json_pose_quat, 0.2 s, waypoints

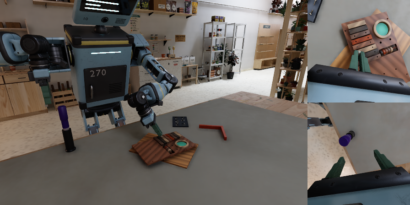R 338 -331 282, 0 0 -100, 100 -7 0, 85. L 499 108 50, 28 41 -87, 82 -57 0, 6. Base. Camera 1143 -336 472, -80 51 -31, 55 83 -3
{"right": {"position": [0.338, -0.331, 0.282], "rotation": [0.001, -0.732, -0.681, 0.001], "gripper": 0.085}, "left": {"position": [0.499, 0.108, 0.050], "rotation": [0.119, -0.857, -0.447, -0.226], "gripper": 0.006}, "base": [0.000, 0.000, 0.000]}

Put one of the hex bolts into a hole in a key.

{"left": {"position": [0.499, 0.108, 0.048], "gripper": 0.000}}
